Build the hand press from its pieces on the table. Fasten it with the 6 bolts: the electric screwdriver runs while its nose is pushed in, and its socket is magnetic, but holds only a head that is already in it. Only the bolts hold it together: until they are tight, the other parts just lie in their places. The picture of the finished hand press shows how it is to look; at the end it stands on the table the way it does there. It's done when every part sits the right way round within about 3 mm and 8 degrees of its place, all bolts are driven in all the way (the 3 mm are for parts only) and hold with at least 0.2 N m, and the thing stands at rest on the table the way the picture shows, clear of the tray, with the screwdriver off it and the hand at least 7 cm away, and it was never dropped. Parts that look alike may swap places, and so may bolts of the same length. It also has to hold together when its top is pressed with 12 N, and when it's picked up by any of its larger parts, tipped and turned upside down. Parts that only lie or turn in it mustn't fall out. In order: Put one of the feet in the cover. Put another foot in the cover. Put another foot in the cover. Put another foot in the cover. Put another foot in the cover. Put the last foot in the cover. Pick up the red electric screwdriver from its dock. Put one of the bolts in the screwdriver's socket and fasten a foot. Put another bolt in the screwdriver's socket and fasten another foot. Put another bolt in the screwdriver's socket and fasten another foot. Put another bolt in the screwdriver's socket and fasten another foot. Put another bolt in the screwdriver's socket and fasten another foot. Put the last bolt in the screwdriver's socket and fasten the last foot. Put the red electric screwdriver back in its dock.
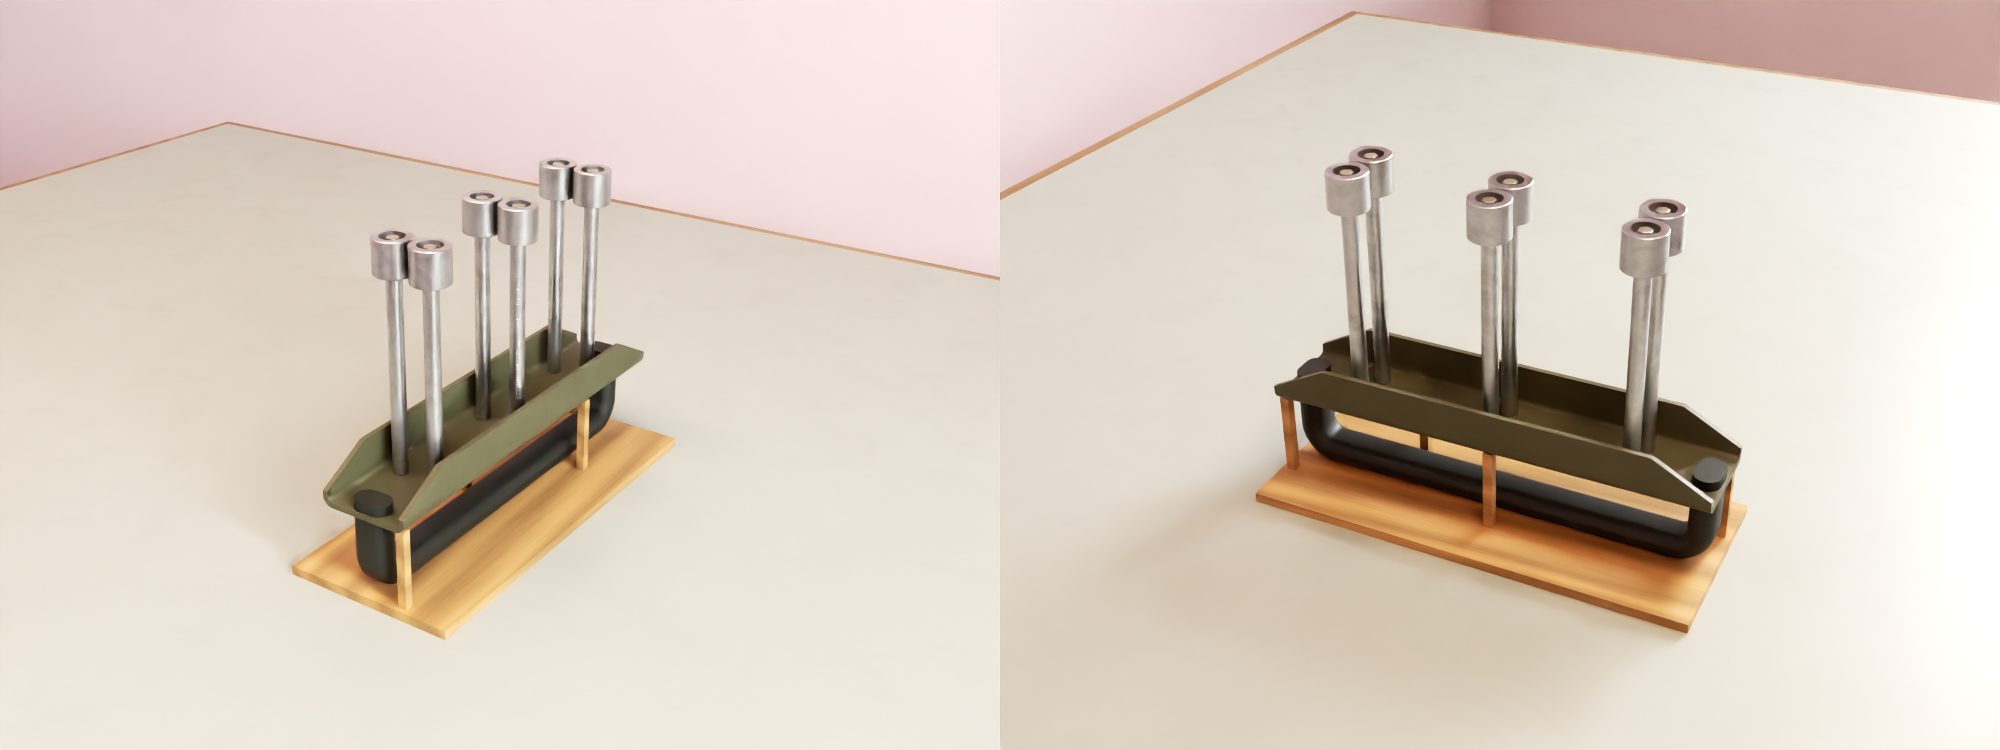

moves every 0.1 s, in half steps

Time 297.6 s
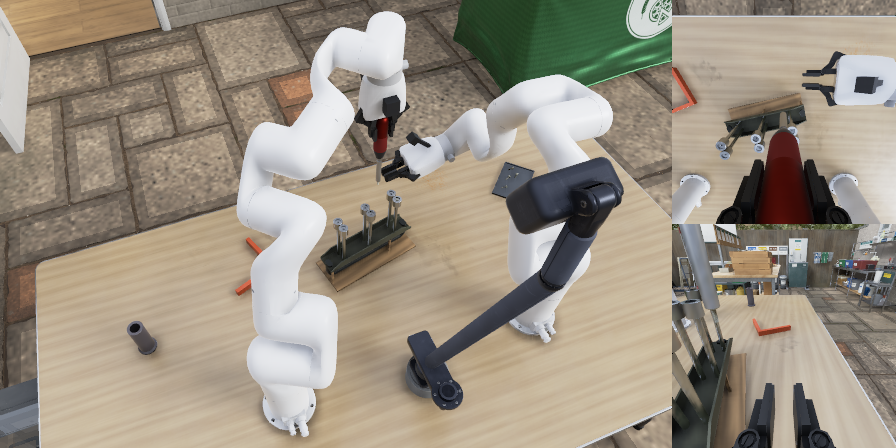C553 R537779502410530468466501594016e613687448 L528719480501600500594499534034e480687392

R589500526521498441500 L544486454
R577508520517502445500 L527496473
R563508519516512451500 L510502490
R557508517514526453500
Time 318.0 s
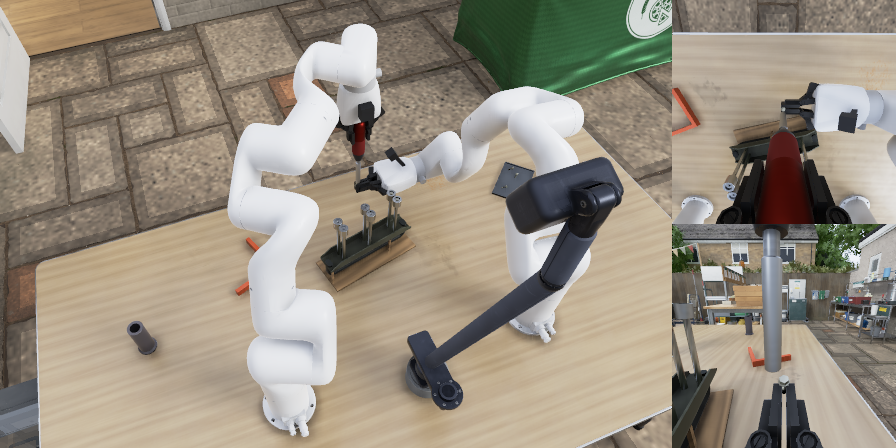C553 R514784496406500466466500594003e608700463 L513733493501600499594499534034e476690396

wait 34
R500500500500500500509
L502500504
L504500508
L504504510
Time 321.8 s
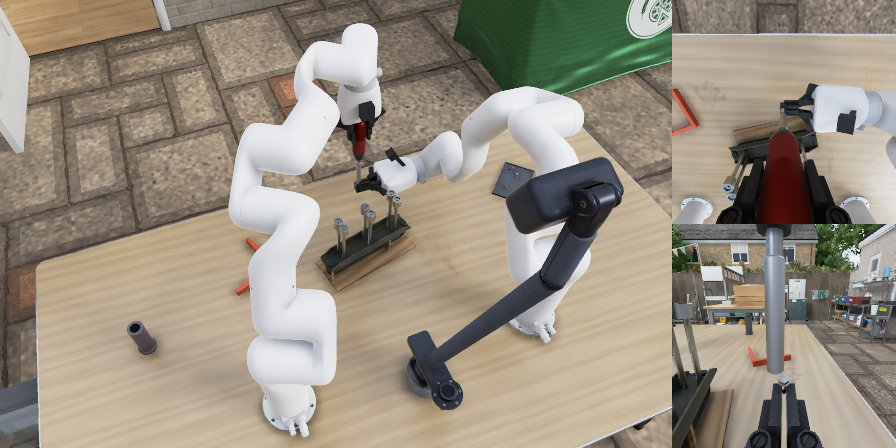C553 R514784496406500466466500594004e608700463 L514734494501600499594499534034e476691397

L503504512
L502506508
L500510502
L498508500
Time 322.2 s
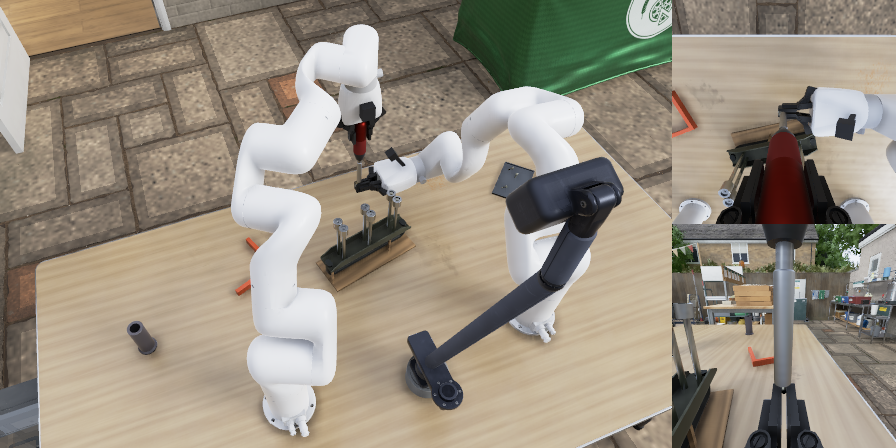C553 R514784496406500466466500594004e608700463 L514736496501600499594500534034e477692399

L498506500
L500504500
hold
L500496500
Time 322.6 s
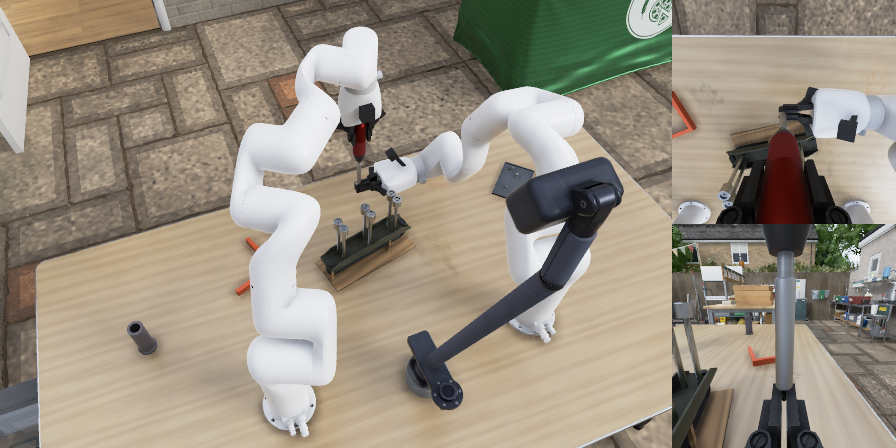C553 R515785496406500466466500594004e608700463 L514737496501600499594499534034e476691398

L500492500
L500488496
L500484492
L498486490
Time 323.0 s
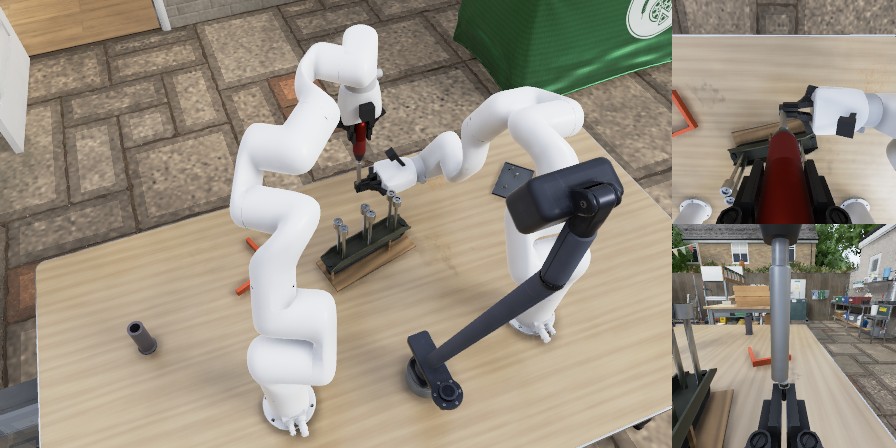C553 R514784496406500466466500594004e608700463 L514735495501600499594499534034e476691398

L496492490
L498496492
L500494496
hold
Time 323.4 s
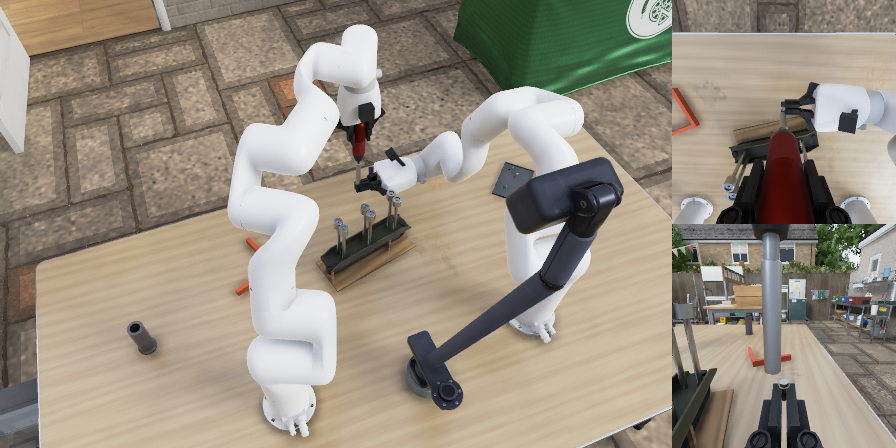C553 R514784496406500466466500594004e608700463 L513734493501600499594499534034e476690396

hold
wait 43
R500500500500500500506
L498500504
L498502508
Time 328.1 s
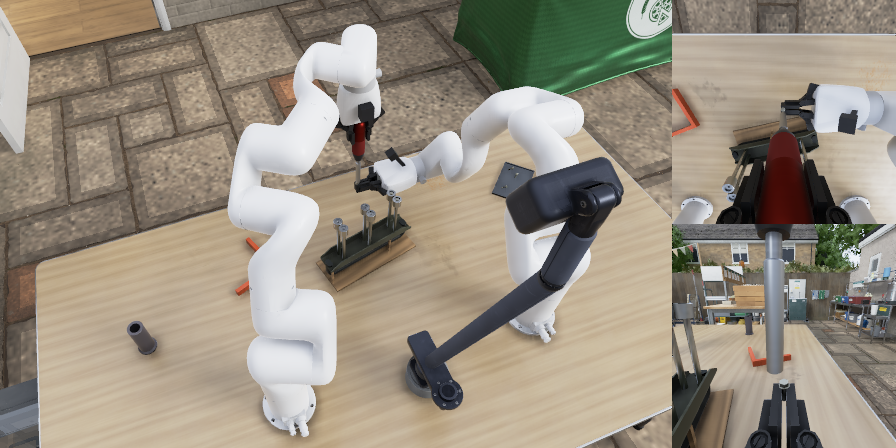C553 R514784496406500466466500594003e608700463 L513734494501600499594499534034e476690397

L496506508
R500500500500500502490 L498508506
L498508504
R500500500500500500500 L498510502
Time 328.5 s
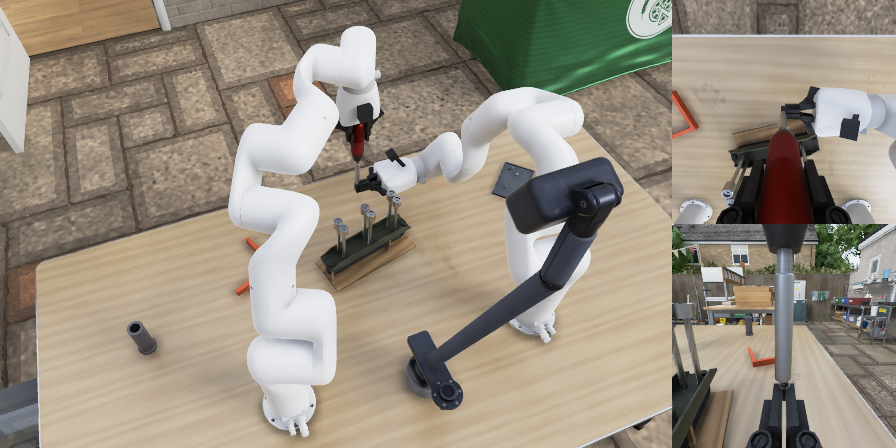C553 R515784496406499466466500594003e608700463 L513736495501600499594500534034e476691398

L500506502
L502500502
R500498500
L500500502
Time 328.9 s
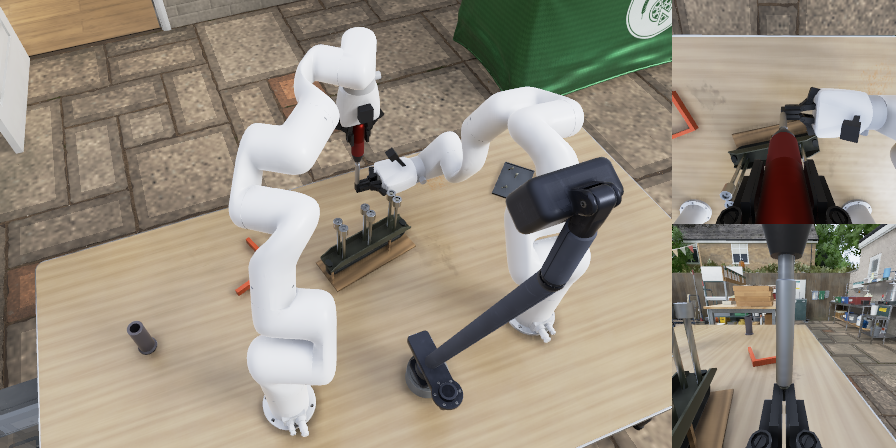C553 R515784496406500466466500594003e608700463 L513737495501600499594500534034e476691398

L498500502
L496500500
L496500496
L498500494
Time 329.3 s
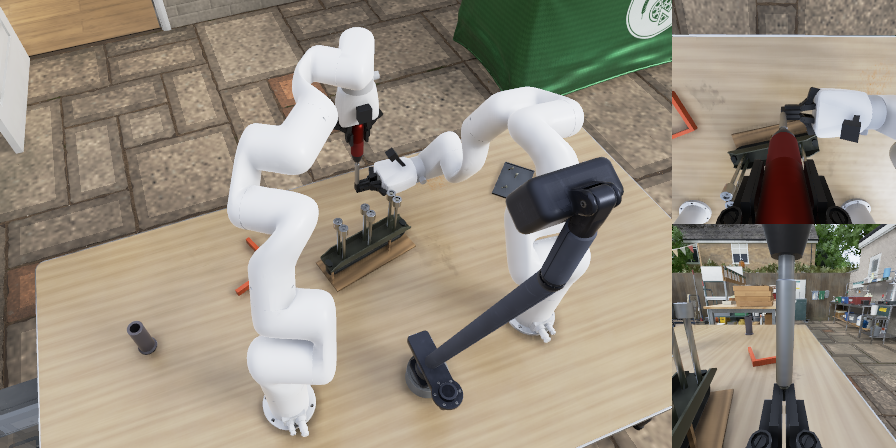C553 R515784496406500466466500594003e608700463 L513737495502600499594499534034e476690397

L502500496
L504500498
L504500500
L502500502
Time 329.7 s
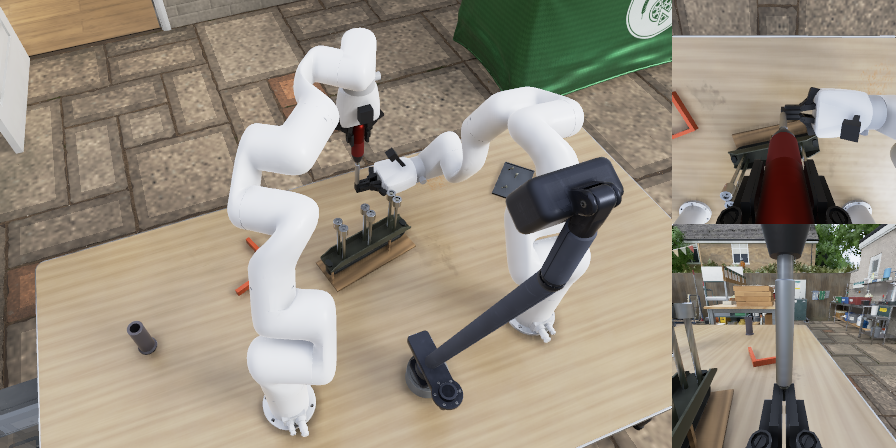C553 R515784496406500466466500594003e608700463 L513737495501600500594500534034e476690397

L500504502
L500508500
L498512500
L500516500
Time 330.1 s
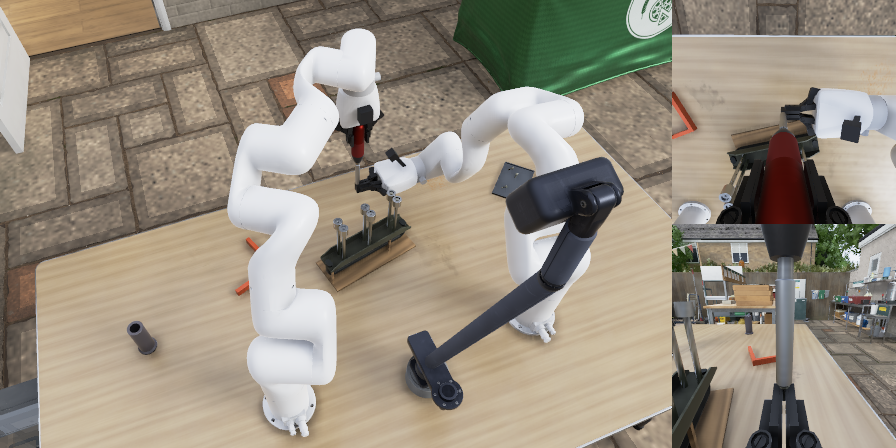C553 R515785496406500466466500594003e608700463 L513737495501600500594499534034e476690397

hold
L500510500
L500502500
L500496500
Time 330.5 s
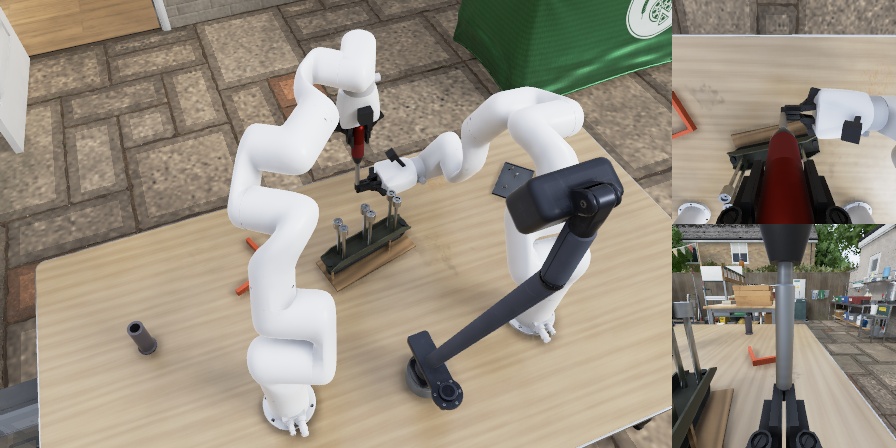C553 R515785496406500466466500594003e608700463 L513738495501600499594499534034e476690397

L500494500
hold
hold
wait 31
R500500500500500500514
